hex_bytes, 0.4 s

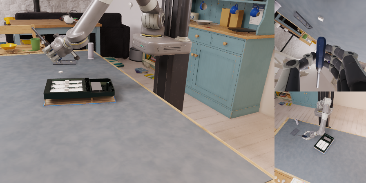R -438 331 1362, -63 40 67, -48 48 -74, 21, tips 0 -23 175, 30 22 178, 0 21 177, -30 20 177. Base. Camera 490, 2 37 93, 100 -5 0

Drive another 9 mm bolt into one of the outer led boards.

7DB758A4D8BB8FFCCCF5C800800800800800800800800800800800800800800800
